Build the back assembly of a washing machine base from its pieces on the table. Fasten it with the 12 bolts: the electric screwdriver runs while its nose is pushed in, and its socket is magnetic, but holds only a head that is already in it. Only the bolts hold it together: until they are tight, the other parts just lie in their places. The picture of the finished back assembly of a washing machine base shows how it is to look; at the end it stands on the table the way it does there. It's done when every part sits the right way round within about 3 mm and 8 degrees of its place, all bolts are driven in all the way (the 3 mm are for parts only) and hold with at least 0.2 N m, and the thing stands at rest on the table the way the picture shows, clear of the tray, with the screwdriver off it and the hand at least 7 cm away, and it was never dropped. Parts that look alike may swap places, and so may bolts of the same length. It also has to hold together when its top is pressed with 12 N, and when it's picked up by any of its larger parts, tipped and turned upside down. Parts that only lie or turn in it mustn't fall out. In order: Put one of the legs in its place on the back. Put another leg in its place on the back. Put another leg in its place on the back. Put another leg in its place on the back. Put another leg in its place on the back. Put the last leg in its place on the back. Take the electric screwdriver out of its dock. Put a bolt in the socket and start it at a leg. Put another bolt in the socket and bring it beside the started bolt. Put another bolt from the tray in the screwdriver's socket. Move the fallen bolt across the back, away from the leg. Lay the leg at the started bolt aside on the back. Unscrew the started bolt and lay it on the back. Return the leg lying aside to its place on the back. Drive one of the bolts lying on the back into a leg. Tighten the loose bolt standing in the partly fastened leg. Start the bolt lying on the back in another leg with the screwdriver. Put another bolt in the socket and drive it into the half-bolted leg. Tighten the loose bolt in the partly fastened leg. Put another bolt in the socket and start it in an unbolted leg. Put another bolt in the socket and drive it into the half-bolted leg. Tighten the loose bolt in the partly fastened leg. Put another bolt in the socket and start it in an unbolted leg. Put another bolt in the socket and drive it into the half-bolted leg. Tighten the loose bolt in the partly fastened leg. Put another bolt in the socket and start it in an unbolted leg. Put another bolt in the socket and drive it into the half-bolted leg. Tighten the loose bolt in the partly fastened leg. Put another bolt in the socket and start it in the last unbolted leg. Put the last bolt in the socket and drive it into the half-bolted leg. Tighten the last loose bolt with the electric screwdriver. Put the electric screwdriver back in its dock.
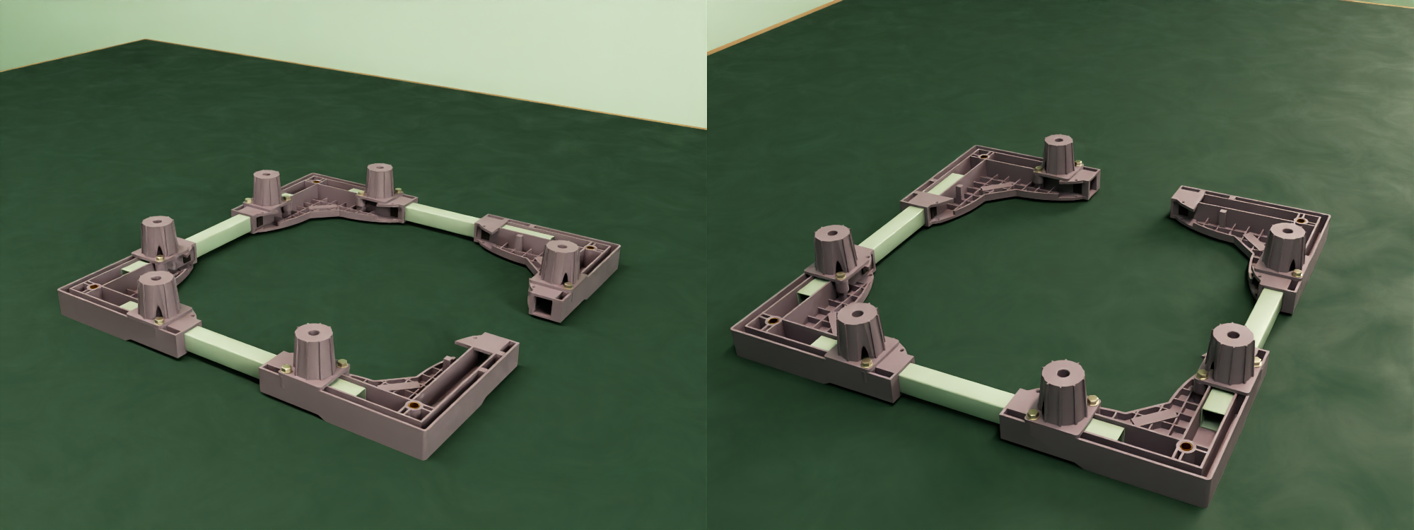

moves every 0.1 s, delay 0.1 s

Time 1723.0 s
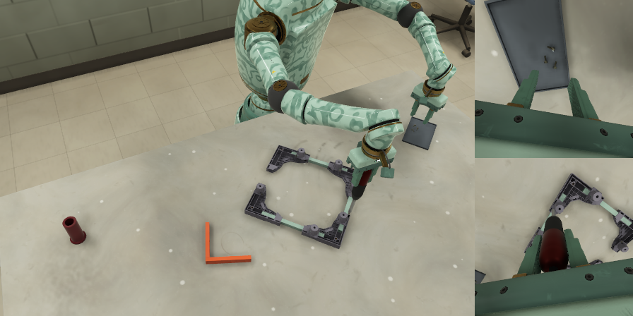C548 R582717426500600501406500465031e529679471 L669760536500600500439500579045e659693606

hold
hold
hold
hold
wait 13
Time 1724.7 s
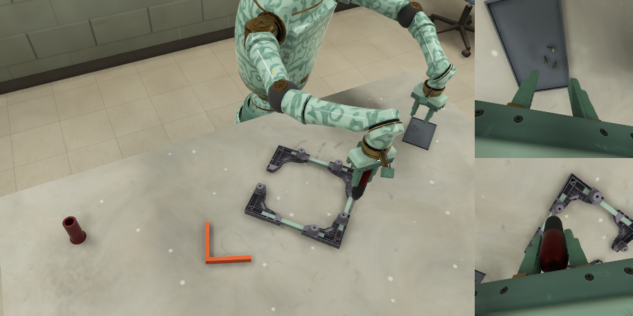C548 R582717426500600501406500465031e529679471 L669760536500600500439500579045e659693606

hold
hold
hold
hold
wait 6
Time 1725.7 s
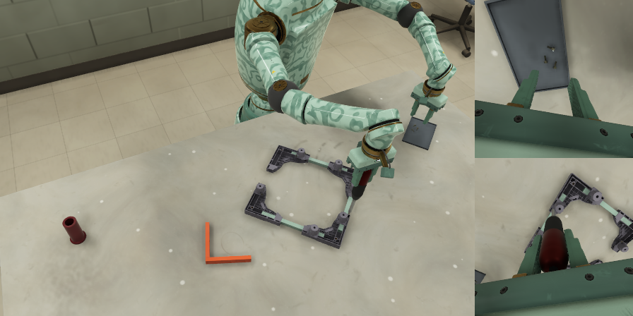C548 R582717426500600501406500465031e529679471 L669760536500600500439500579045e659693606

hold
hold
hold
hold
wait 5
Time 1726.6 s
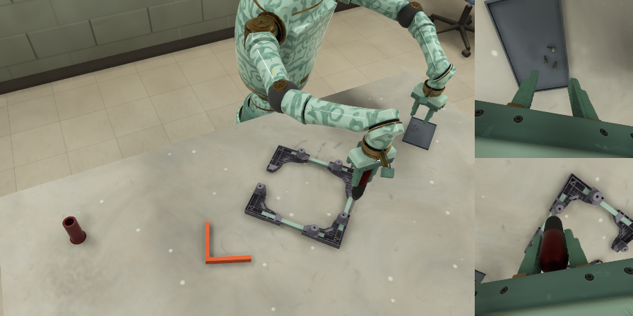C548 R582717426500600501406500465031e529679471 L669760536500600500439500579045e659693606

hold
hold
hold
hold
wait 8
